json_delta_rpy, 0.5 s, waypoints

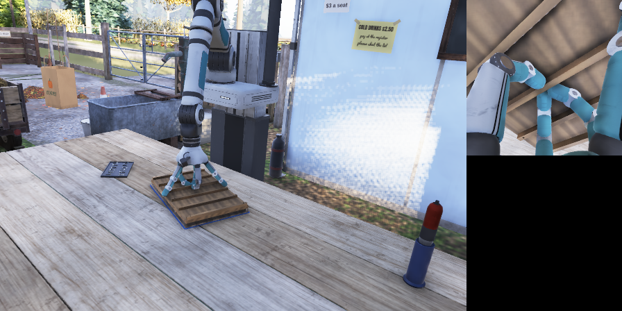R 490 292 786, 4 10 -99, -36 -93 -11, 8, tips 0 -12 133, 109 -36 133, 7 10 132, -7 10 132, -105 -34 136. Base. Camera 1206 1059 1293, -72 -60 -34, -65 75 5

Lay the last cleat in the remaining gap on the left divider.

{"arm": {"position": {"x": 0.0, "y": 0.0, "z": -0.1}, "grip": 0.07, "thumb": {"thumb_x": 0.0, "thumb_y": -2.4, "thumb_z": 0.5}, "index": {"index_x": 0.0, "index_y": -0.4, "index_z": 0.1}, "middle": {"middle_x": 1.1, "middle_y": 1.0, "middle_z": 0.0}, "ring": {"ring_x": -1.0, "ring_y": 1.0, "ring_z": 0.0}, "little": {"little_x": -1.0, "little_y": 0.0, "little_z": 0.0}}, "base": {"forward": -0.1, "left": 0.1, "turn_left": 0.0}}
